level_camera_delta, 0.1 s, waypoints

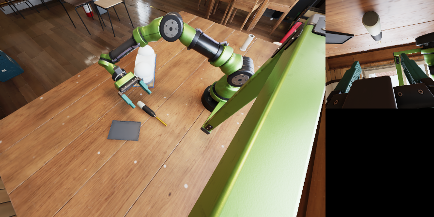R -103 431 284, 67 47 -58, 65 1 76, 94. Camera 527, 0 88 47, 100 0 0

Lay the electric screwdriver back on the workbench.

R510440490501500500500
